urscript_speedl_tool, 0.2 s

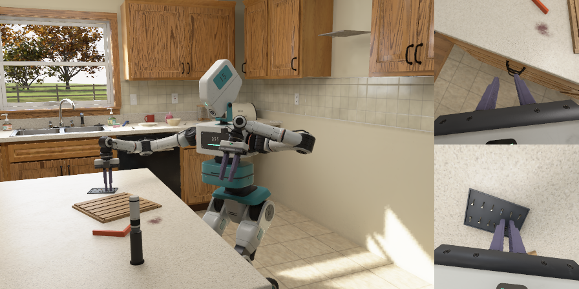R -605 578 2064, 3 100 -8, 98 -1 22, 11. L 34 423 1663, -26 91 -33, -79 0 61, 40. Base. Camera 594, 0 16 99, 100 1 0

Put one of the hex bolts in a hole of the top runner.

speedl(in_tool([0.000, 0.000, 0.000, 0.00, 0.00, 0.00]), a=5) # right
rq_move(255) # right
speedl(in_tool([0.000, 0.000, 0.000, 0.00, 0.00, 0.00]), a=5) # left
rq_move(176) # left
set_base([0.000, 0.000, 0.00])
